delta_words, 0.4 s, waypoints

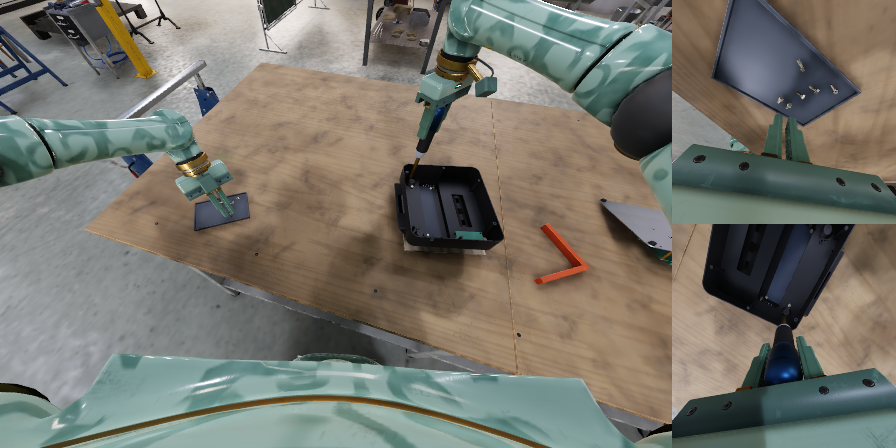R 220 328 469, 0 100 -1, -81 0 -58, 34. L -292 491 351, 27 91 -32, 76 0 65, 7. Base. Head 3 58. Camera 527, 0 85 53, 100 0 0

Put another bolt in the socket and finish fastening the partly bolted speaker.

R right 2 down 6 tipaway 0 close 9 L away 1 tipaway 0 open 2 B500500500
